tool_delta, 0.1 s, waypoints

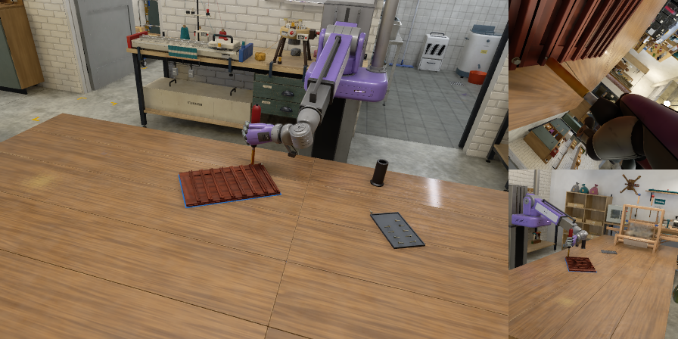R 2 531 1153, -40 9 91, -89 19 -41, 0, tips 36 64 103, 19 32 73, 5 29 74, -8 26 69, -20 28 66. Base. Camera 663, 3 52 86, 100 -5 0

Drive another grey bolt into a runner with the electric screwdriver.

R502500501500501500500t499501499i501500497m500500500r500500499l502501485 B500500500
